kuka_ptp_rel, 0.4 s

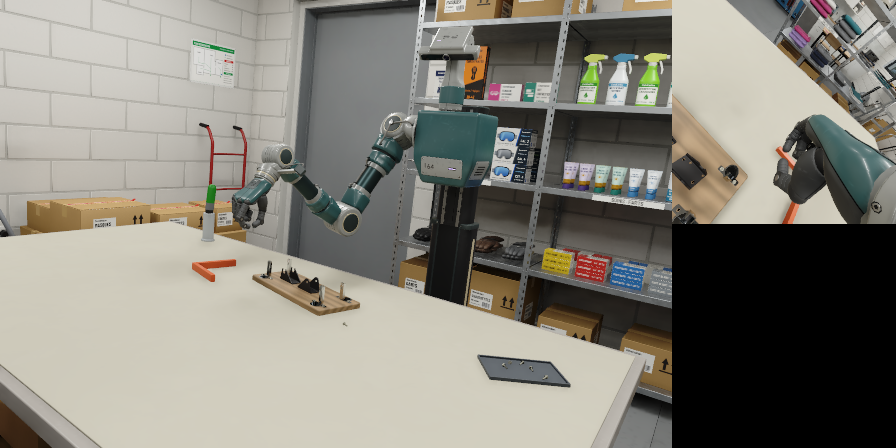R joints 26 12 13 101 15 -93 -11, 583 -288 142, 0 0 -100, 100 2 0, 3, tips 17 34 106, 18 60 108, 6 44 74, -10 40 66, -22 39 59. Torso joints 700. Base. Camera 1540 698 420, -79 -58 -18, -60 79 9

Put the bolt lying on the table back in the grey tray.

PTP_REL {A1 -0.01, A2 0.05, A3 0.08, A4 -0.06, A5 0.09, A6 0.03, A7 -0.06}
GRIP(2.1)
SET_base({forward 19.3, left 122.4, turn_left -0.10})
